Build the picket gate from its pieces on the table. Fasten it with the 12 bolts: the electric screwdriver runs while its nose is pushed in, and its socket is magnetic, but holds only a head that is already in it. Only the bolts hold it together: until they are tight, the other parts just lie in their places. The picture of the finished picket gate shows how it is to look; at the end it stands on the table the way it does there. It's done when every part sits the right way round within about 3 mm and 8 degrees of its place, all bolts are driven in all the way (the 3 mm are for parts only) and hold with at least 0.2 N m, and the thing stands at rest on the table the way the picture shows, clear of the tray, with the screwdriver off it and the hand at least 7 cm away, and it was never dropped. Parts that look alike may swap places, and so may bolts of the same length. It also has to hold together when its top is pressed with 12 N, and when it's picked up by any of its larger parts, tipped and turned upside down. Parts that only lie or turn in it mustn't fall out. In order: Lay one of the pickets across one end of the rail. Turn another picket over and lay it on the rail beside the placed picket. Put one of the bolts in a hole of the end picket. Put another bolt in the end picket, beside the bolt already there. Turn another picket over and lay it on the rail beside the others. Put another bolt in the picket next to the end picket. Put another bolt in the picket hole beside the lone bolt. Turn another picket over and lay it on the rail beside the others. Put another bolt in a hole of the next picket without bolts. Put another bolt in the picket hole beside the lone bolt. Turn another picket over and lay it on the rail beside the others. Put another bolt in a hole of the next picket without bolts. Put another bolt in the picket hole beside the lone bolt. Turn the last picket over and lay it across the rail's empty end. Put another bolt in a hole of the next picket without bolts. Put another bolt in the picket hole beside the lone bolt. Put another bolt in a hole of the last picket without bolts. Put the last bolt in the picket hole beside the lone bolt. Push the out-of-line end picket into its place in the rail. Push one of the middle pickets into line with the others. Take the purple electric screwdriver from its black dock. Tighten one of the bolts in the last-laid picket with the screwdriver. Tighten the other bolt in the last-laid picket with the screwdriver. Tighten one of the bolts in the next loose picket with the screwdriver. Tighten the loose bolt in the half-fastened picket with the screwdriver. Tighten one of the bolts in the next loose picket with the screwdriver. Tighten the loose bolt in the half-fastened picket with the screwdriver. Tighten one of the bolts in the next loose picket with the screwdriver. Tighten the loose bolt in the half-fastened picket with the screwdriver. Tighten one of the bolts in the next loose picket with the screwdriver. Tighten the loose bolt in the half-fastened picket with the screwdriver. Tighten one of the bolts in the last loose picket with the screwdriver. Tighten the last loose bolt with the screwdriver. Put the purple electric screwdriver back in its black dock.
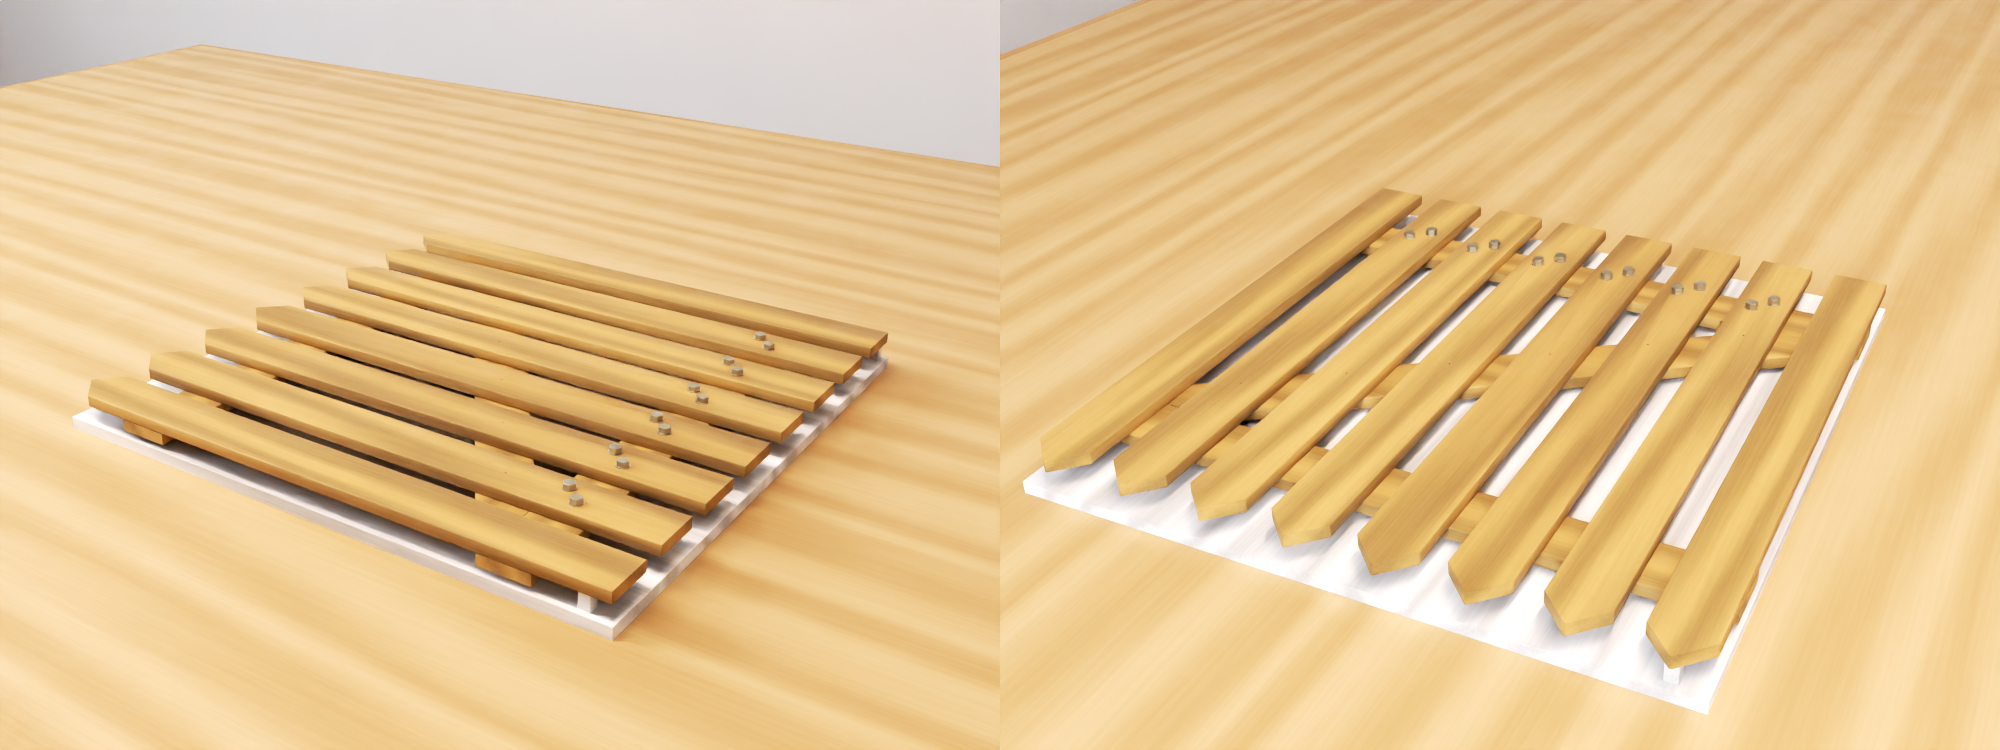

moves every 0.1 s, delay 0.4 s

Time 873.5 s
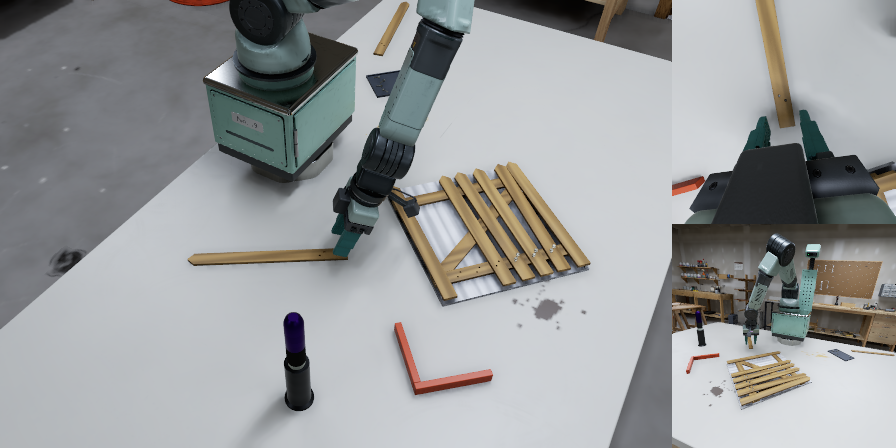C546 R499731460465594499495500600044e541603491

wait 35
R500501500
R500504500
R501507499
R501511499
R500512500
R500510500
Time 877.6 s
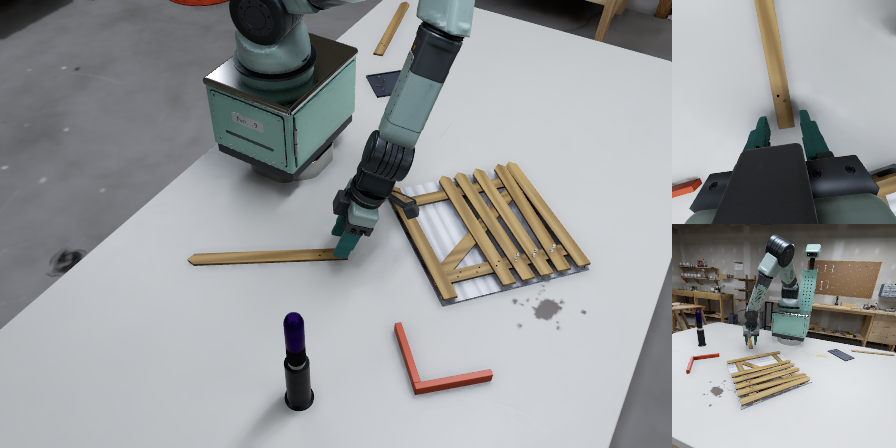C546 R499732460466594499495500600044e541604491

R501506500
hold
hold
hold
hold
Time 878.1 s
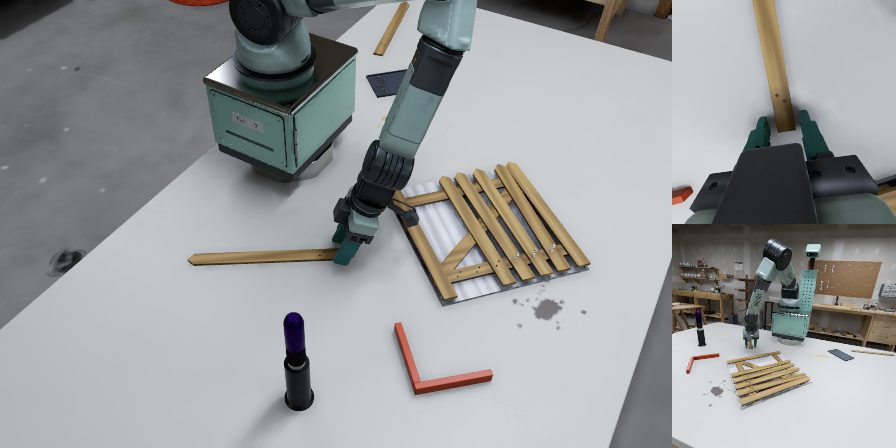C546 R499737460465594499495499600044e541608488

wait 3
R500501500
hold
R500501500
R500501500
R500502500
R500502500500500500497
R500501500500500500497
hold
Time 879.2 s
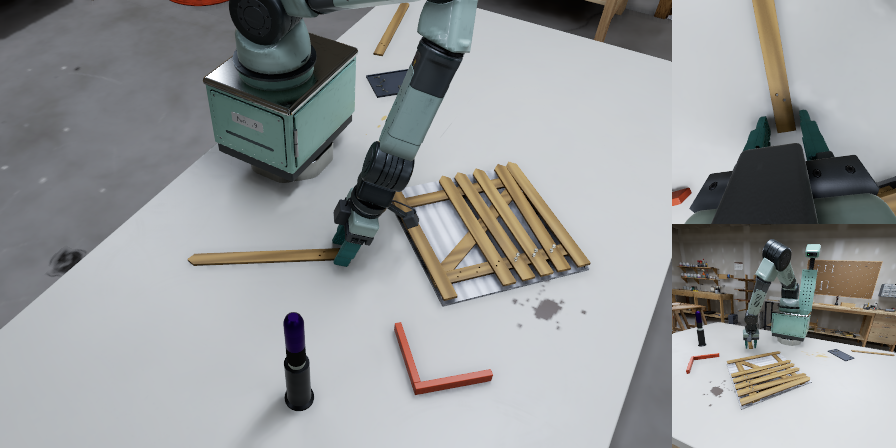C546 R499738460466594499495500600044e541609488

R499501501501500500497
hold
R499501501500500500497
hold
R499501501501500501497
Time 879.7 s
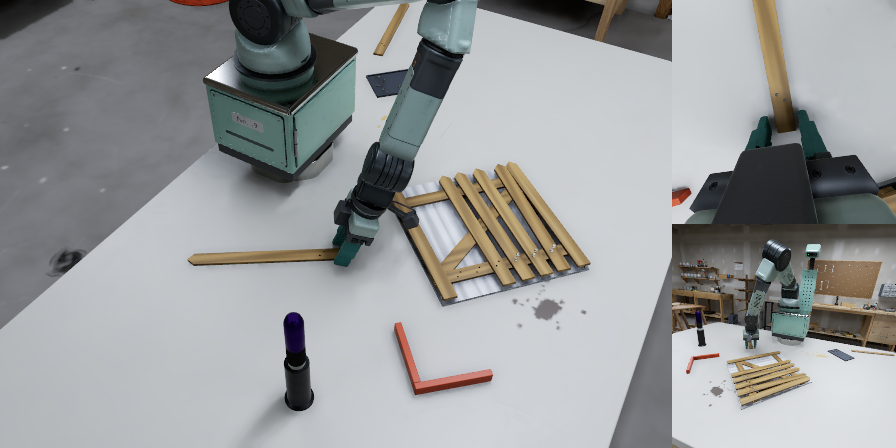C546 R499738460466594499495500600041e541609488

hold
R500501501501500500497
hold
R500501501500500500497
hold
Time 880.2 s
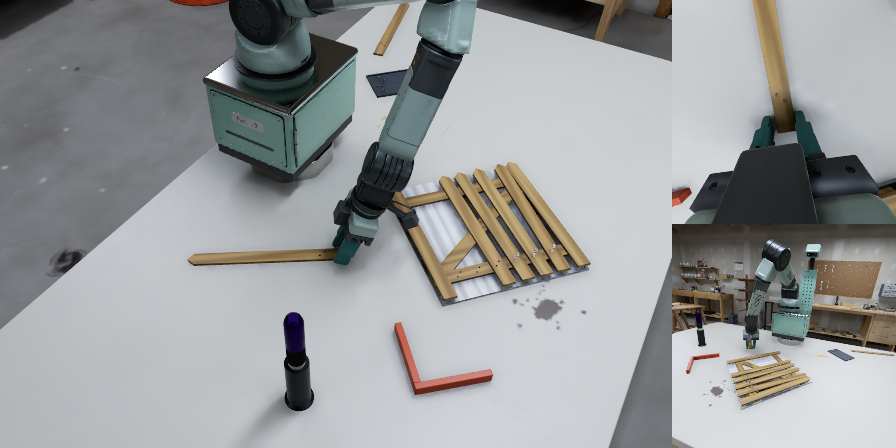C546 R499738460465594499495499600032e542609488

R500501501500500500497
hold
R500501501501500500497
hold
R499501501501500500497
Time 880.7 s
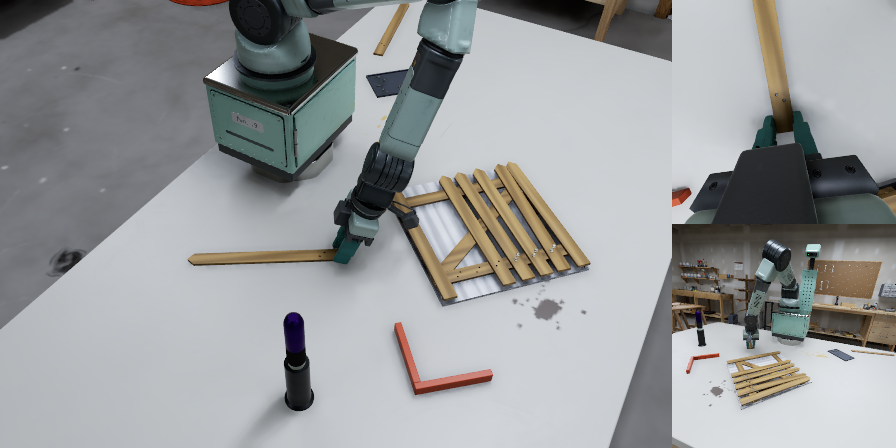C546 R499738460466594498495500600027e541609488

hold
hold
hold
hold
hold
hold
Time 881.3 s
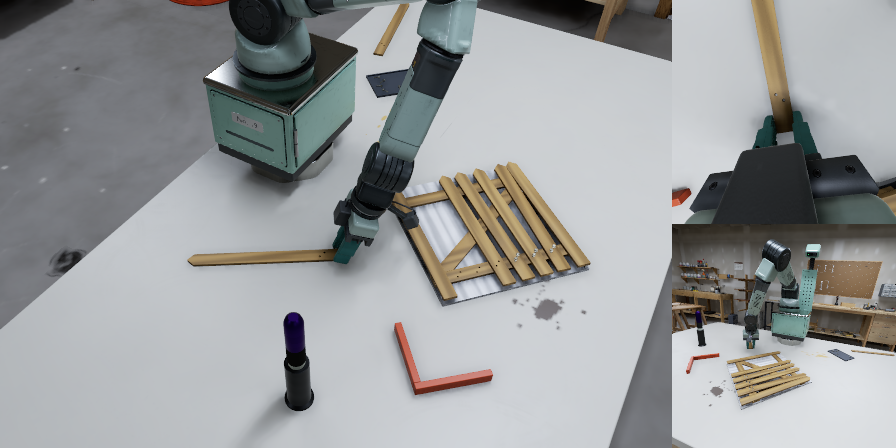C546 R499738460466594499495499600026e541609487

hold
R500500501
R500498501
R500493500
R499485500
R500477499
R501470499500500499500
R501466497500499497500
R502462494500498492500
R503459490501497488500
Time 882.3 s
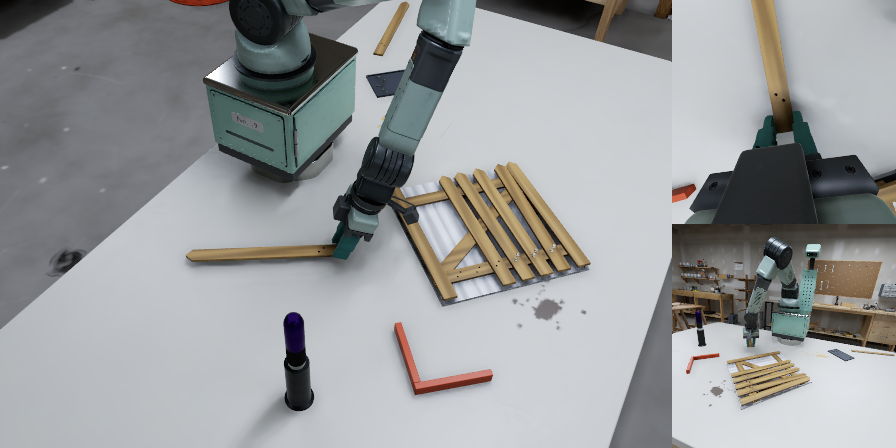C546 R499734460466594499495499600026e541606489

R504455486502497483500
R505453483502496480500
R505453482503495478500e437457498
R506452482503495478500
R507452482503496478500
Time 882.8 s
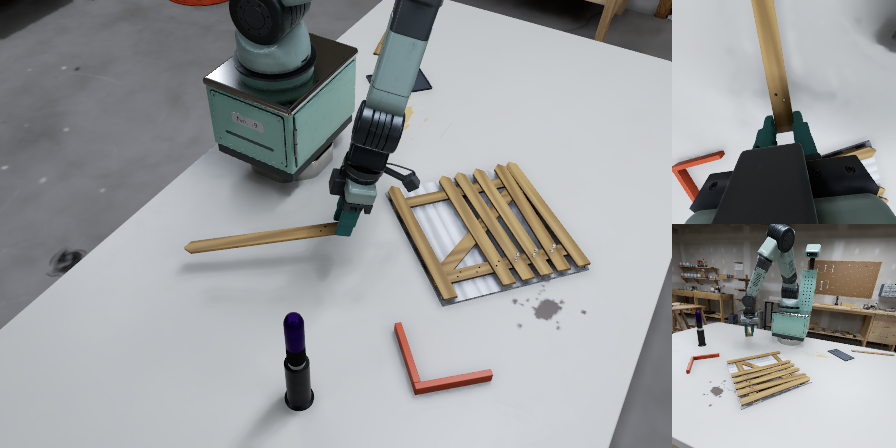C546 R500714457479598499492499600026e530587493

R507453483504496478500
R507454484505495478500
R509453484505495478500
R509454485505495477500
R509457484506495477500
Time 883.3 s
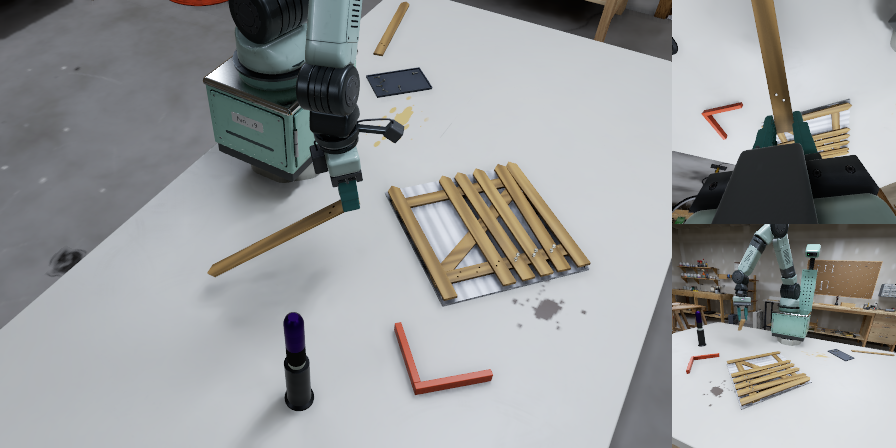C546 R503689448518598504483499599026e499566493

R509463483506495477500
R510471483507495477500
R510481483508495477500
R510490483508495477500
R510500484509496476500
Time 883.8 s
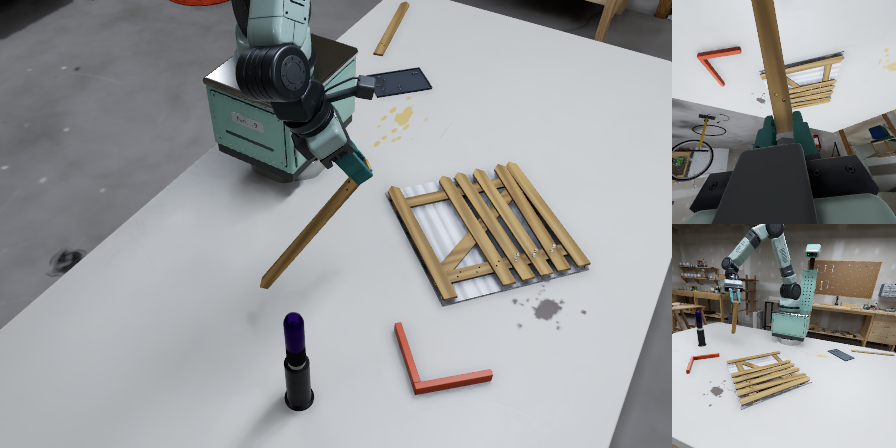C546 R508663438558580517473499596026e483563490

R510507486509497476500
R508513490509497477500
R506516492509498478500
R500519494508499480500
R493519495507500483500e479537471
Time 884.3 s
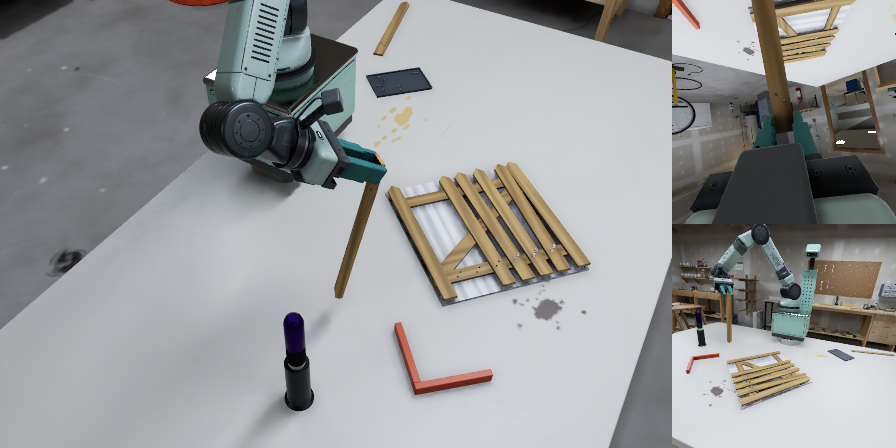C546 R512658431581550531465499594026e480573474

R484518493505500488500e469531477
R475516489503500494500e461524485
R465515485500500501500e459517492
R461517484497500507500
R460518484495500513500
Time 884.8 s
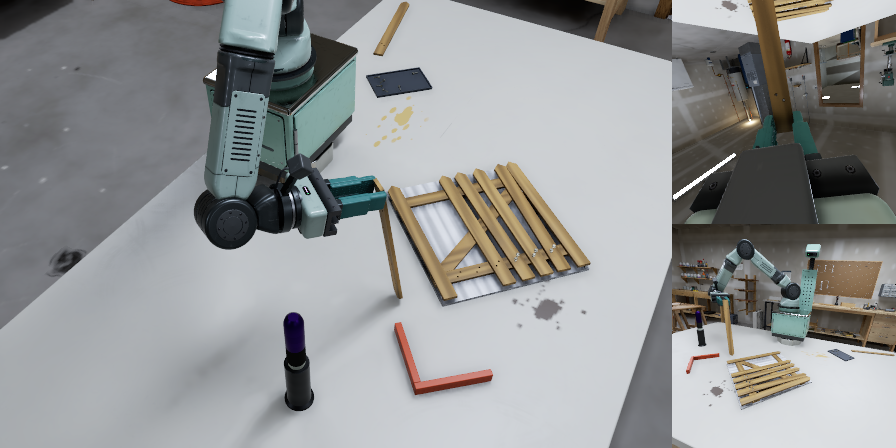C546 R511667426592512538462499592026e470595452

R461518484494500516500
R462519484493500517500
R461521484492500517500
R461523485492500518500
R462525485492500518500
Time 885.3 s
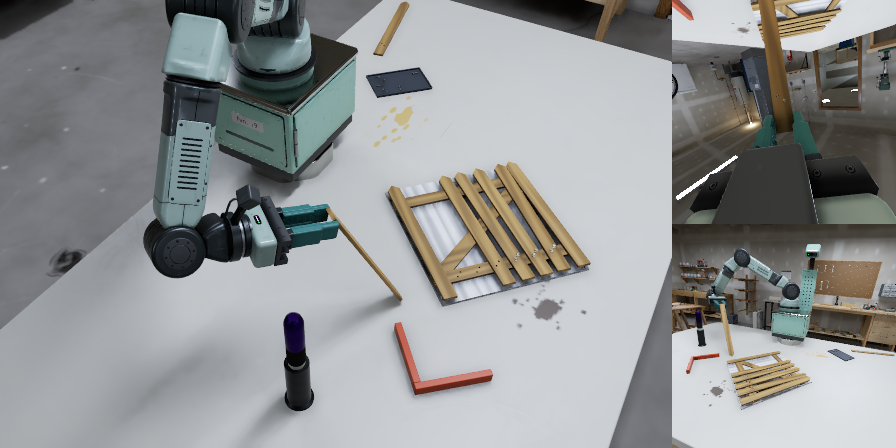C546 R492675418589525537462499592027e456601450

R464528486492500518500
R467531487492500519500
R470534487492500520500
R473534487492500519500
R475535488492500519500
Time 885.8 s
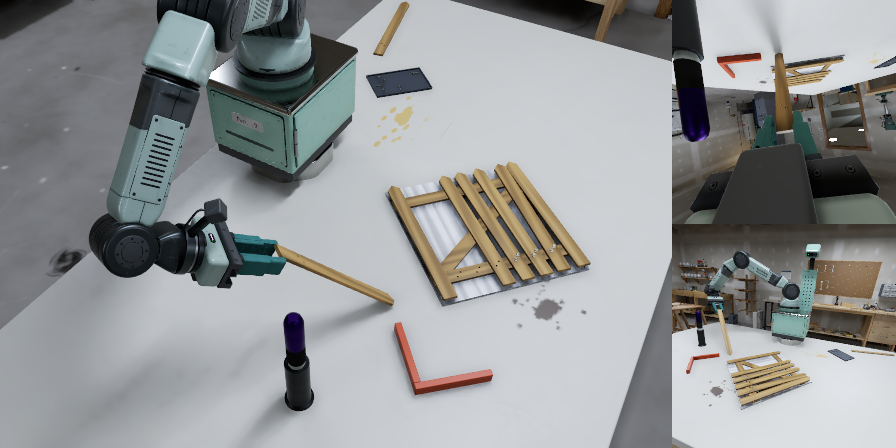C546 R471688410577556532462500592027e454604449

R476534491492500519500
R479535493492500520500
R483532494492500520500
R486532495492500519500
R487532495492500519500
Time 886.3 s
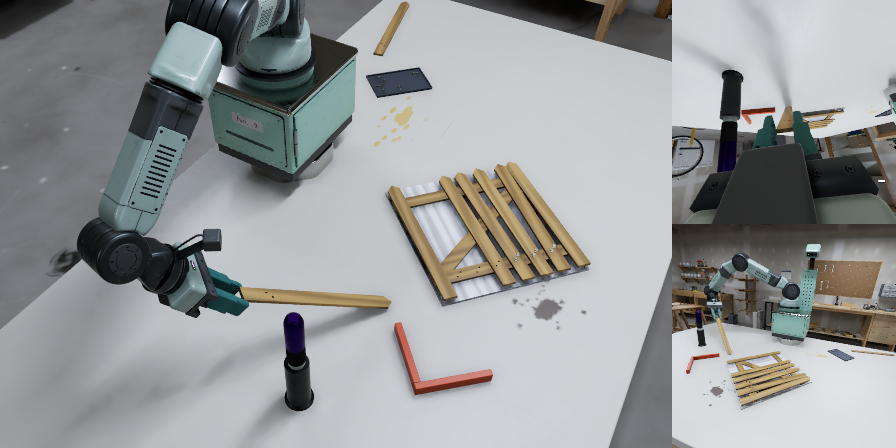C546 R458704404555580523462500592027e457606447

R490532497492500520500
R493530498492500519500
R495529498493500517500
R496527497494500514500
R498523497496500509500
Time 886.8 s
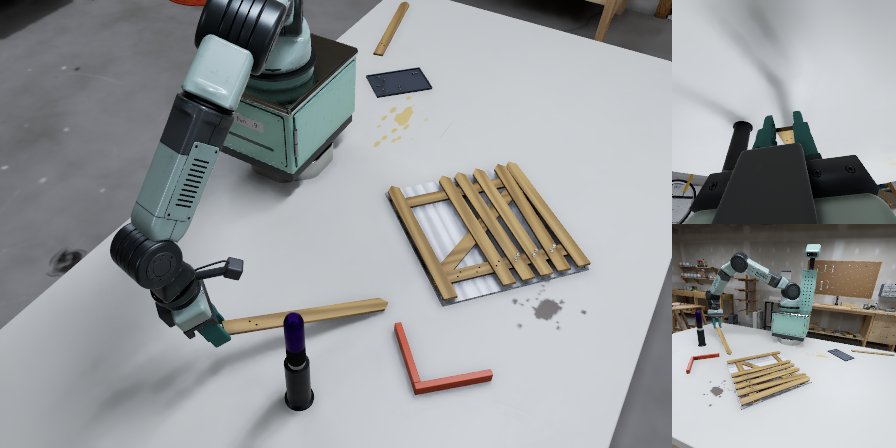C546 R449723401521597509462500592027e469609445

R499518498498500505500
R500512499499500503500
R500507499
R500503500
hold
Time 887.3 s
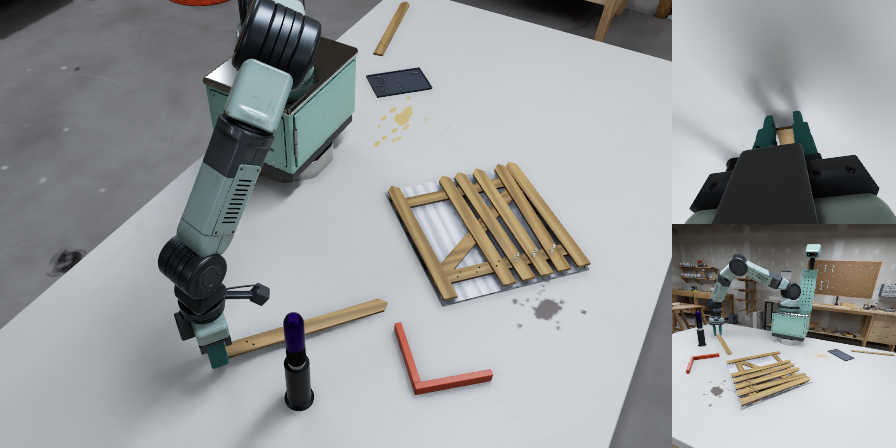C546 R447736400500600500462500592026e478615443

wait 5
R500501500500500500497
hold
R500501500
R500501500
R500502500
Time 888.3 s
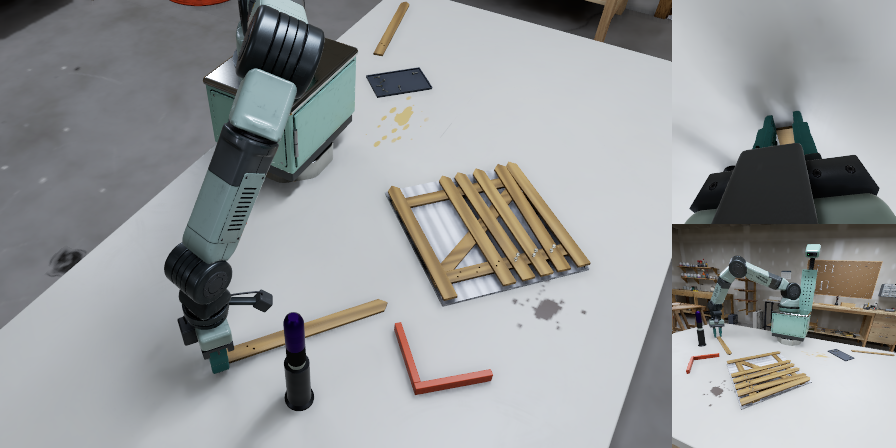C546 R447738400499600500462500592026e478617443

R500502500
R500502500
hold
R500501500
R500501500
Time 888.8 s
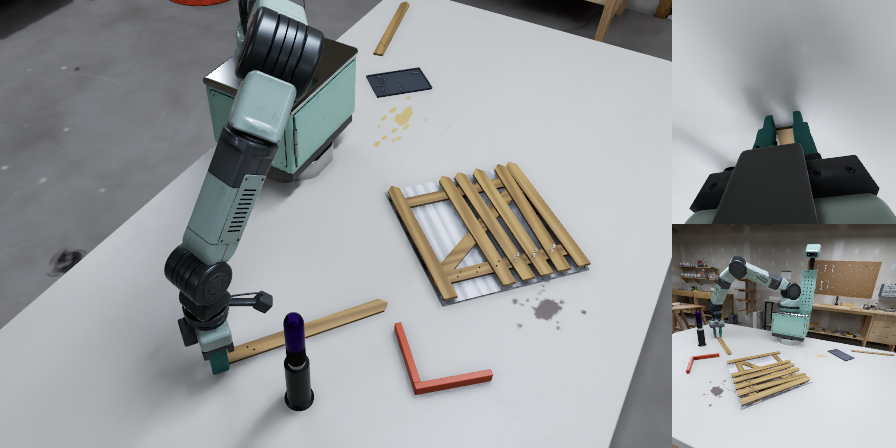C546 R447739400499600500462500592026e478617443

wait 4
Re494498500
hold
R500501500500500500514
hold
hold
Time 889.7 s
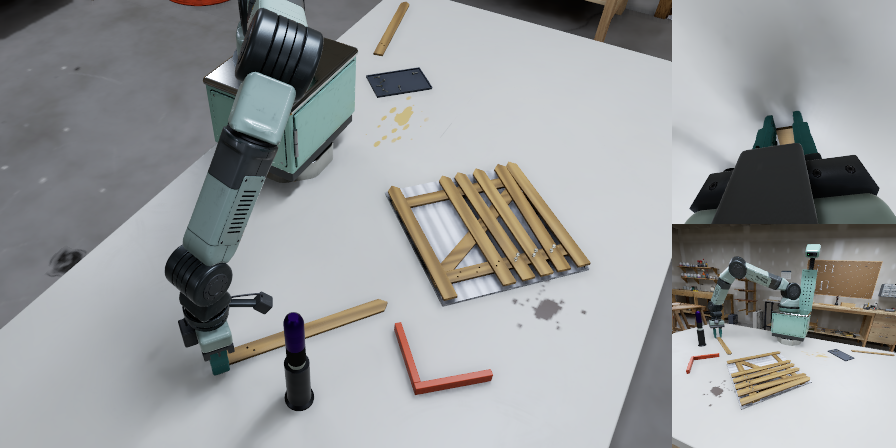C546 R447739400499600500462500592026e478617443

hold
hold
hold
hold
hold
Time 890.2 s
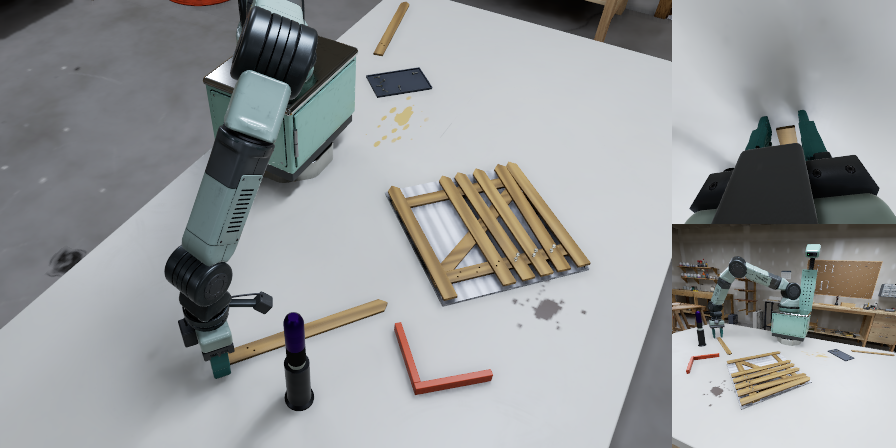C546 R447739400499600500462500592040e476617443

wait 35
R502501501
R506500503
R512500505
R517499506500500499500
R518499506
R514500505
R507500504
hold
R501500500
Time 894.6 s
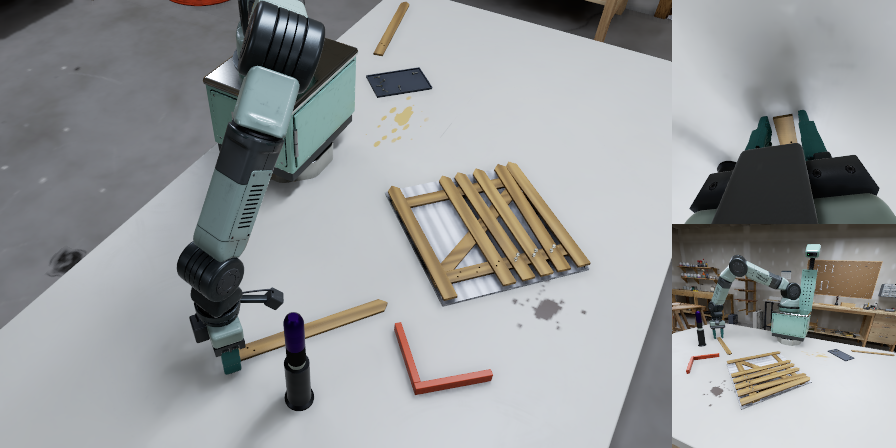C546 R453739402500600499462500592040e480615444

hold
R500500500
hold
hold
hold
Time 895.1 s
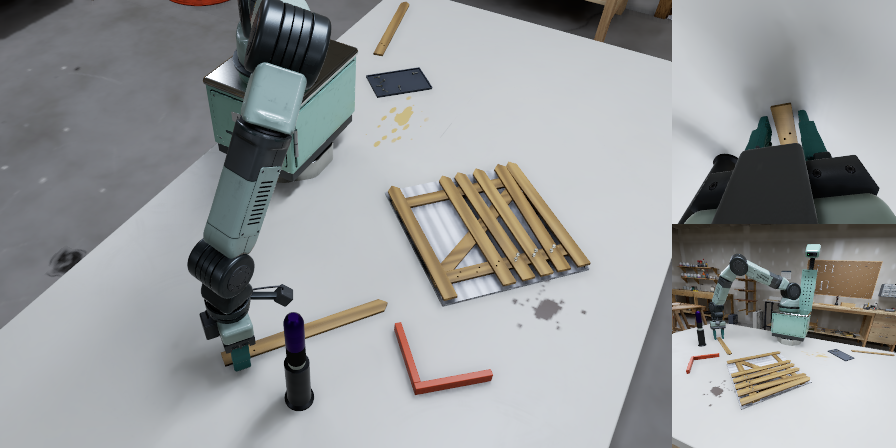C546 R455739403500600500462500592040e481614444

R500501500
R500502500
R500502500
R500502500
R500502500500500500497
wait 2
R500501500500500500497
R500501500500500500497
hold
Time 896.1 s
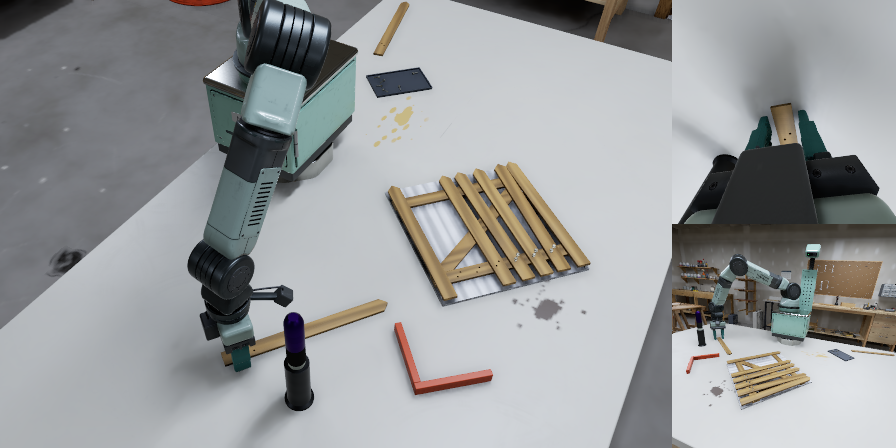C546 R455739403500600500462500592040e481614444

R500501500500500500497
hold
R500501500500500500497
hold
R500501500500500500497
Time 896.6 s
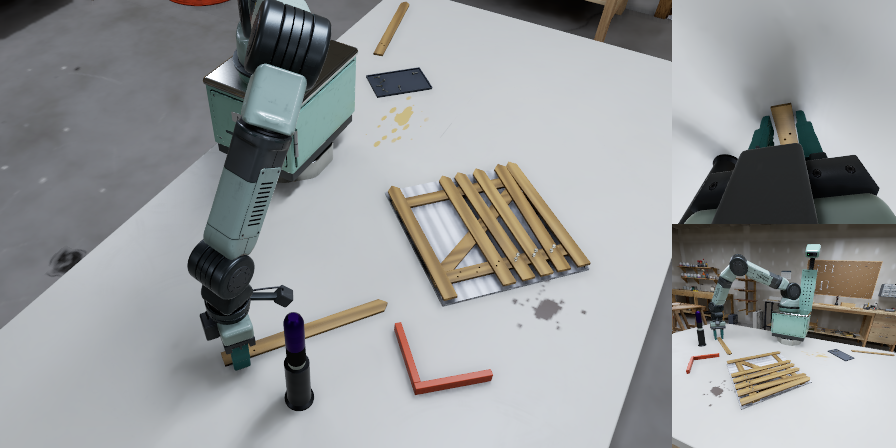C546 R455739403500600500462500592031e481614444

hold
R500501500500500500497
hold
hold
hold
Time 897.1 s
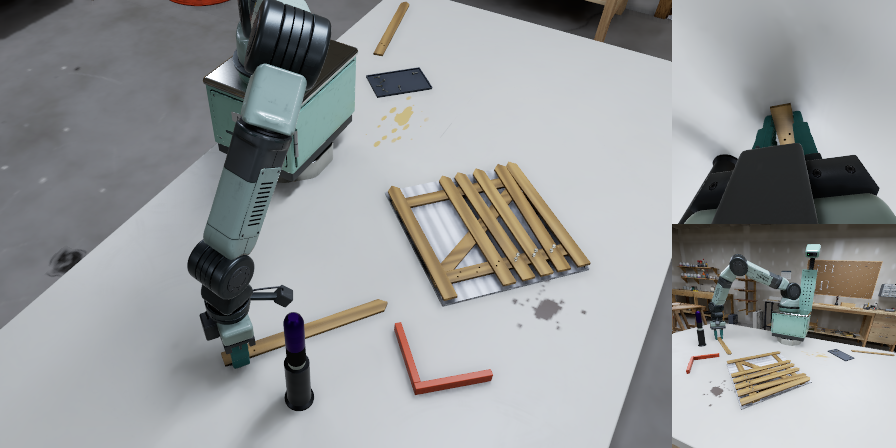C546 R455739403500600500462500592026e481614444

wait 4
Re492498500
hold
hold
hold
R500500500
R500497501
R500491501
R500484499
R502480500500499500500
R506478501500498500500
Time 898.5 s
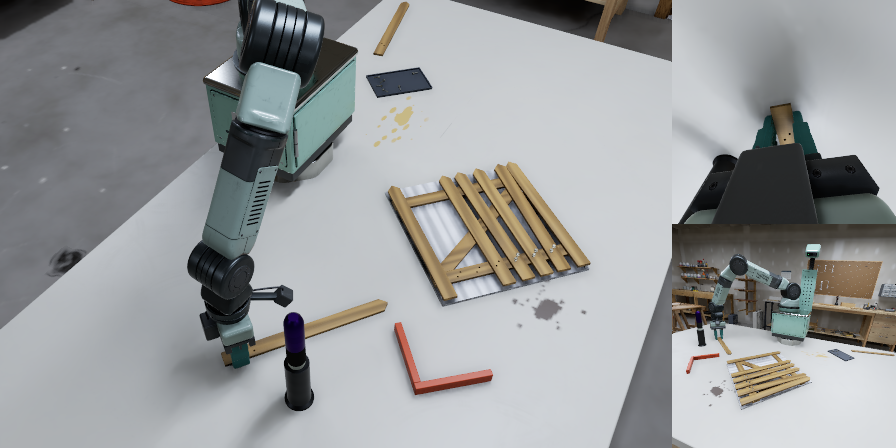C546 R455739403500600500462500592026e479613444

R514478504500495500500
R523479508500491500500
R532483512500488500500
R541485514500485500500
R544488515501483501500
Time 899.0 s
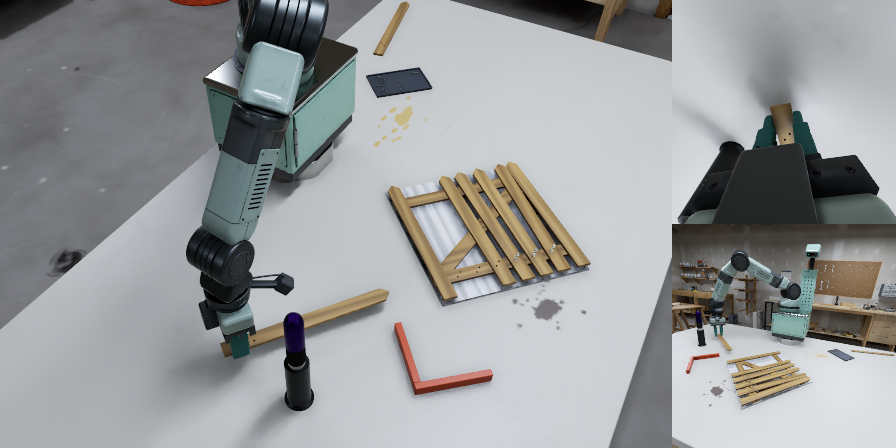C546 R456731404500600500461500592026e481607447

R545489515501482500500
R545492517500482500500
R544496518500483500500
R547498518500483500500
R545500516501483500500
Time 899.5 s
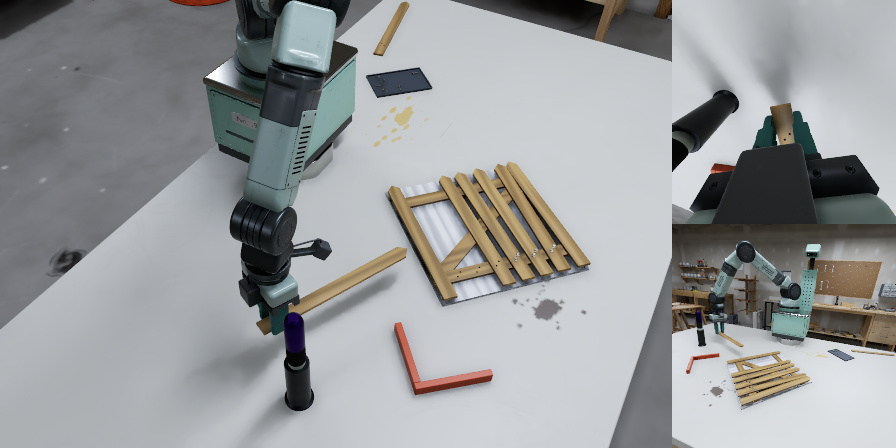C546 R474722409499600499441500581026e491597454

R546500515501482500500
R546499515500483500500
R548498516500483500500
R546498517500483500500
R546499517500482500500
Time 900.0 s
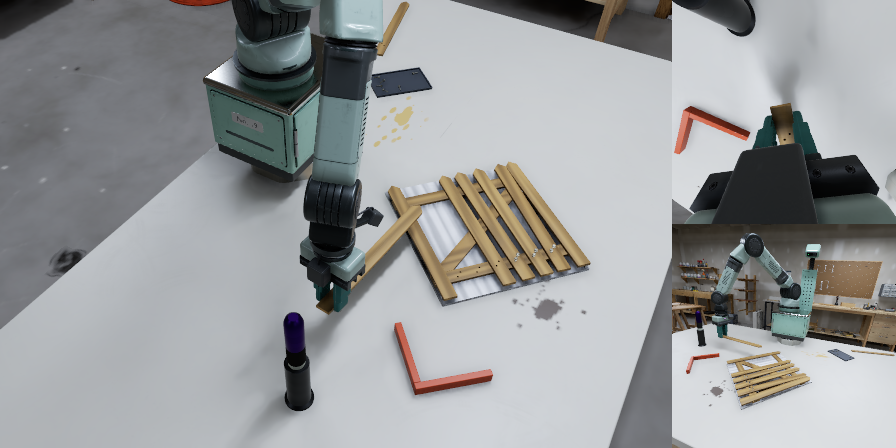C546 R498720418499600499418500557026e503592463

R546499515500482499500
R546501515500483499500
R547502516500483500500
R546502516500483500500
R546503516500482500500
